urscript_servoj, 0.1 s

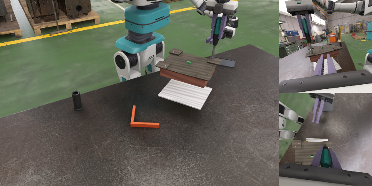R joints 103 14 -90 66 -77 95 -44, 542 -58 324, 0 6 -100, 99 13 0, 27. L joints 26 42 -35 90 -51 65 -85, 448 70 223, -1 -99 -14, -100 1 0, 13. Torso joints 408. Base. Camera 1045 -1125 802, -56 58 -59, 72 69 0
servoj([1.7923, 0.2509, -1.5754, 1.1587, -1.3504, 1.6543, -0.7727]) # right
rq_move(202) # right
servoj([0.4611, 0.7254, -0.6077, 1.5647, -0.8975, 1.1419, -1.4817]) # left
rq_move(230) # left
set_torso([0.408])
set_base([0.000, 0.000, 0.0000])

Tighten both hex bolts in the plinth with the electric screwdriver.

servoj([1.8027, 0.2604, -1.5984, 1.1873, -1.3472, 1.6265, -0.4799]) # right
rq_move(255) # right
servoj([0.4612, 0.7239, -0.6081, 1.5608, -0.8973, 1.1437, -1.4834]) # left
set_base([0.000, 0.000, -0.0004])
